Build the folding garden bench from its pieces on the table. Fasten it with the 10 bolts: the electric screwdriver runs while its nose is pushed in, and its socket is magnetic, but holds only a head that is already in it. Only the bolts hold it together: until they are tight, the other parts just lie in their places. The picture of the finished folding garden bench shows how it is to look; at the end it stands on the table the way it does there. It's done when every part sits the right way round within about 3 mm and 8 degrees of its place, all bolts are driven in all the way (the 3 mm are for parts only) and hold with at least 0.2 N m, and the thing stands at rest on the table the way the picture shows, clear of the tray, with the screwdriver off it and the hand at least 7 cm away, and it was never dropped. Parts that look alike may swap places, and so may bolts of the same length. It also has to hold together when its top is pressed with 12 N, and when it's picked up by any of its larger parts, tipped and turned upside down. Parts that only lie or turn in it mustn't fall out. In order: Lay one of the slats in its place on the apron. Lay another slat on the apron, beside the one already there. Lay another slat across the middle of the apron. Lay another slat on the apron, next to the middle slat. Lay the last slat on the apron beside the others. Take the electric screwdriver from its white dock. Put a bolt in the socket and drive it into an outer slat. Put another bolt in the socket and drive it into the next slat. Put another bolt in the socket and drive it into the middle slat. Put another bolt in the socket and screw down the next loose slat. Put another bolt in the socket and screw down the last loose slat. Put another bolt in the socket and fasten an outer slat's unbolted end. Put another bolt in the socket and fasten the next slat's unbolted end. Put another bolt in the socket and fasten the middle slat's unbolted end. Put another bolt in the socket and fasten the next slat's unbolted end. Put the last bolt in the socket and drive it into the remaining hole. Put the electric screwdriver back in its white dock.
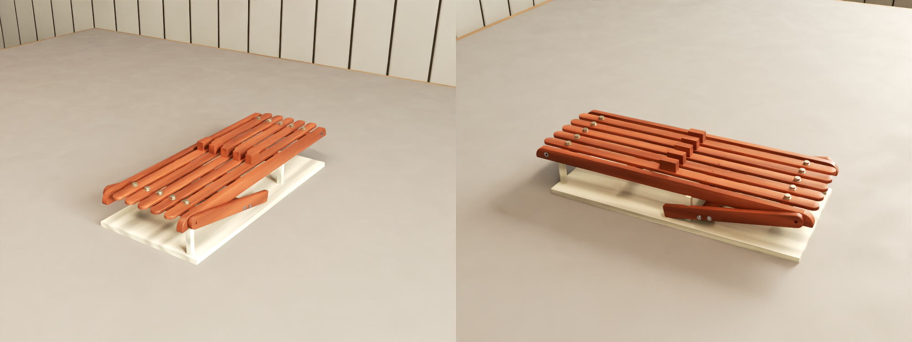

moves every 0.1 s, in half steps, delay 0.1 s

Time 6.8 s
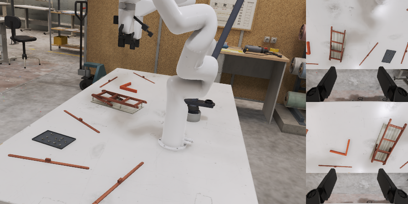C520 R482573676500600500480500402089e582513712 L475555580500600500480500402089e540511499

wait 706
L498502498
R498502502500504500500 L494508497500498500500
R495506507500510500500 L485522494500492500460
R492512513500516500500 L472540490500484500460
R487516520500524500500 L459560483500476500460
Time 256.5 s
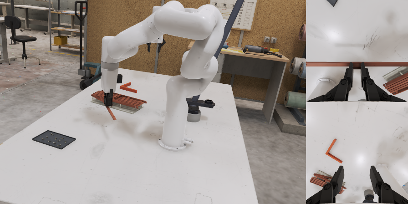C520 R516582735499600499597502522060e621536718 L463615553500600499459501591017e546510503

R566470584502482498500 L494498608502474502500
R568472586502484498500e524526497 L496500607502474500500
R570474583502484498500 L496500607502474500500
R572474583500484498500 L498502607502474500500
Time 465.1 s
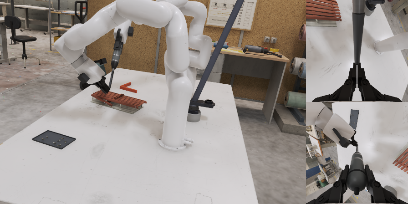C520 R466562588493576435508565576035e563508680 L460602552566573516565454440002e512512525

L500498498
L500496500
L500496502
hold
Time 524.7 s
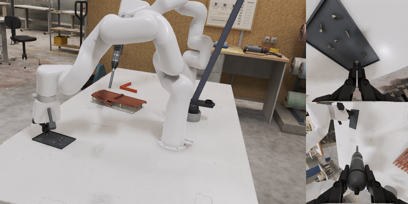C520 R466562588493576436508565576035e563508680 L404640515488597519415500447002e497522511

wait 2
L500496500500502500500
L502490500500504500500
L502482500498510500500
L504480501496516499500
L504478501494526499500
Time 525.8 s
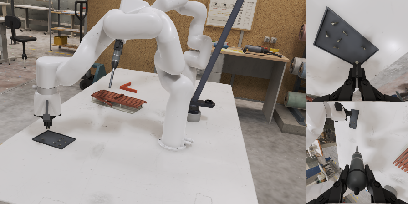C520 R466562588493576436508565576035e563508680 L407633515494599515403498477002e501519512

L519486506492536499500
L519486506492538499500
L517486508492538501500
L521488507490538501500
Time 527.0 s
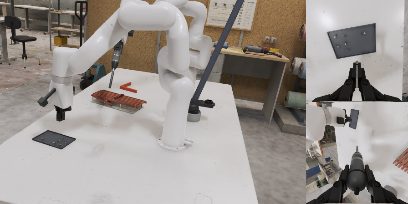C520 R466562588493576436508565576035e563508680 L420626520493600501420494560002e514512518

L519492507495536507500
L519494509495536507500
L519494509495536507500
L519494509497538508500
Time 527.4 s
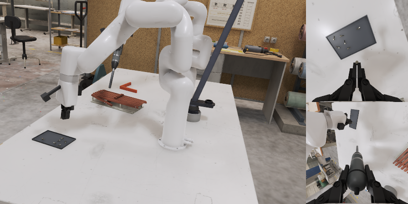C520 R466562588493576436508565576035e563508680 L424624522488599500440493580002e520510521

L519492509497538508500
L521494509497536508500
L521494509497538508500
L521494507499538508500
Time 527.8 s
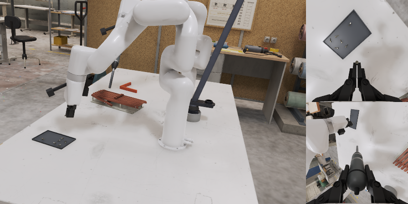C520 R466562588493576436508565576035e563508680 L429623524482598502465491593002e527508524

L519494509499536508500
L520492511499536508500
L520494511501538508500
L519494509501538510500
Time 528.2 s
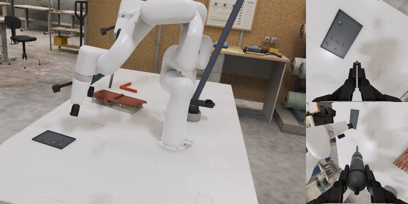C520 R466562588493576436508565576035e563508680 L433622526477597508492490599002e533507527

L521494509501538510500
L522492513503538508500
L522494511503538506500
L522496511503538506500
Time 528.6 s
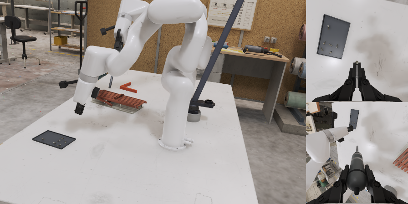C520 R466562588493576435508565576035e563508680 L437620529475595516520489597002e539507529

L520494511503538506500
L522494511502538502500
L524494511500538500500
L522492513500538500500
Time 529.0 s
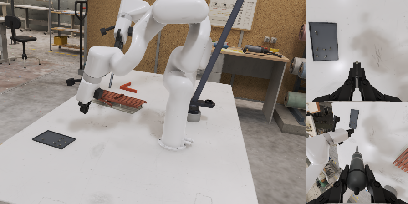C520 R466562588493576436508565576035e563508680 L441619531478595523543488589002e543507529

L522494513500538500500
L520494511500538500500e509500505
L522492511500540500500
L522492511500540500500
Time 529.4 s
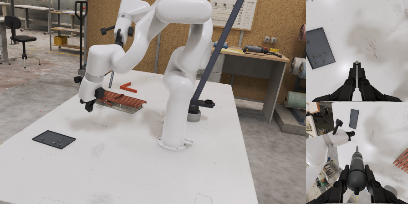C520 R466562588493576436508565576035e563508680 L447617534486595529569489571002e545507529

L521492509502538500500
L522494511502538498500
L520492511500538498500
L520492513500538500500
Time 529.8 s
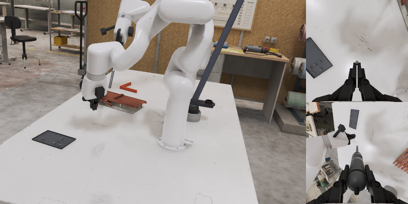C520 R466562588493576436508565576035e563508680 L451616536495595532586489549002e547508529

L520490513500540500500
L522492513500540498500
L518490514500538498500
L518490512500538500500
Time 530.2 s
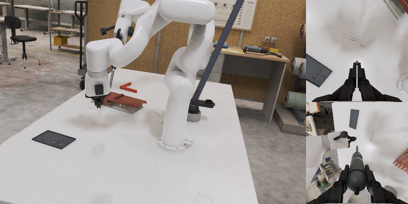C520 R466562588493576436508565576035e563508680 L455614539504595532597489522002e548508528

L518488514500538500500
L518490514500538498500
L514488516500538498500
L514486514502538500500
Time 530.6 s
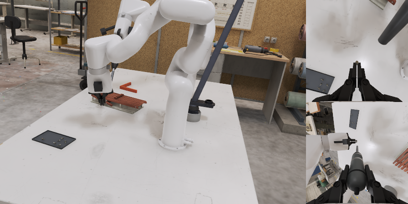C520 R466562588493576436508565576035e563508680 L459611542513595529599488494002e548508528

L512484515502538500500
L508484515500532500500
L506484515500524498500
L506484515500518498500
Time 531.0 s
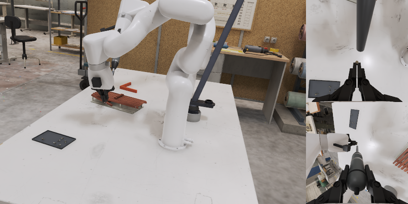C520 R466562588493576436508565576035e563508680 L461608545519595526596488473002e547508527

L502486512500510500500
L501492508
L501496504
L500498502
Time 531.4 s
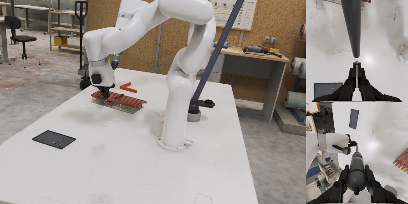C520 R466562588493576436508565576035e563508680 L461606546520595525595488470002e548508527

hold
hold
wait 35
L501494504
L501488510500502498500
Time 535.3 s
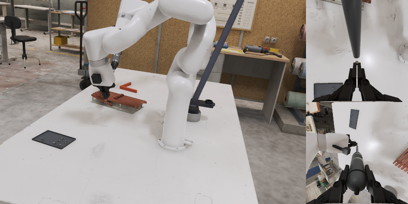C520 R466562588493576436508565576035e563508680 L461606547520595526595488471002e548508527

L500482514500502498500
L502484514499500496500
L502484514499500496500
L500486514
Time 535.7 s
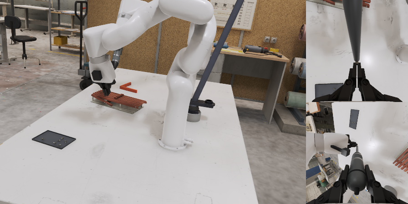C520 R466562588493576436508565576035e563508680 L461602550522594525594486470002e548508527

L501488510502500498500
L501490506
L498490502
L501494504
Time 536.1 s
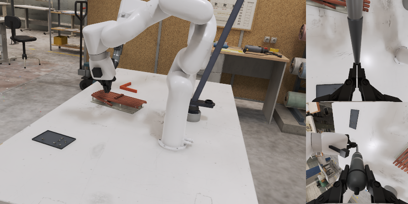C520 R466562588493576435508565576035e563508680 L461600551523594526594486470002e548508527

hold
L500498502
hold
hold
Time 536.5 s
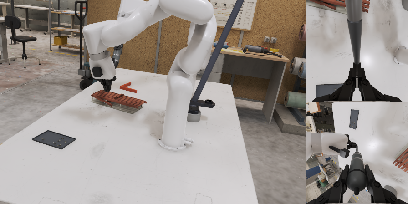C520 R466562589493576435508565576035e563508680 L461600551522594526594486470002e548508527

hold
hold
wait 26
L500498502500502498500
L498498502499508492500
